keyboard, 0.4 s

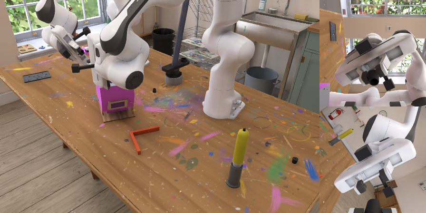R -323 404 1052, 69 0 -73, -37 -87 -34, 19. L -272 405 995, -68 0 73, 0 -100 0, 36. Camera 735, 0 54 84, 100 0 0

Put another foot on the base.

R> x18 L> a4 r2 w5 k1 l1
